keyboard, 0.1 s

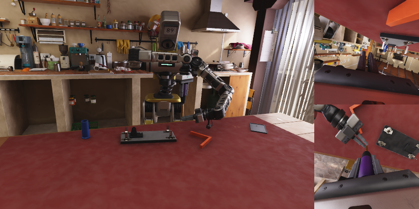R 165 270 1128, 0 100 0, -72 0 -69, 30. L 179 424 1124, -91 31 28, -29 0 -96, 8. Base. Camera 1274, 1 29 96, 100 -3 0

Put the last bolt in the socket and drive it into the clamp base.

R> a8 r4 s2 q3 x30 L> d14 k2 e1 l1
